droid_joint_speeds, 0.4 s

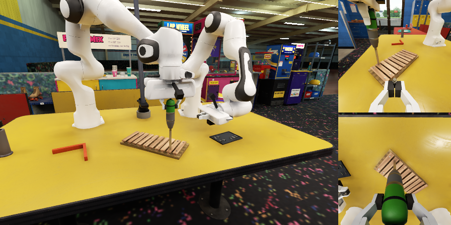R joints 21 19 19 111 -7 51 43, 539 28 222, -1 1 -100, 0 -100 -1, 36. L joints -26 25 19 142 78 79 16, 457 209 132, 0 -99 -11, -100 0 0, 2. Camera 1155 -174 401, -91 29 -30, 30 95 1

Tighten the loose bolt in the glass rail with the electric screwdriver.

[0.00, 0.00, 0.00, 0.00, 0.00, 0.00, 0.00, 1.00, 0.00, 0.00, 0.00, 0.00, 0.00, 0.00, 0.00, 1.00]
